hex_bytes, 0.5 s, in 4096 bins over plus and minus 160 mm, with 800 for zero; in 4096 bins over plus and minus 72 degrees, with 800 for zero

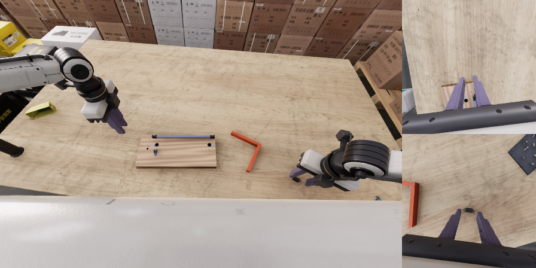R 351 554 155, 8 99 12, 84 0 -54, 44. L -294 488 326, 0 100 0, 0 0 100, 23. Base. Camera 597, 0 86 52, 100 0 0

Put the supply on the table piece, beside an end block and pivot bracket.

7D67F795A8047FF7ECA87800800800800800800D2A800800800
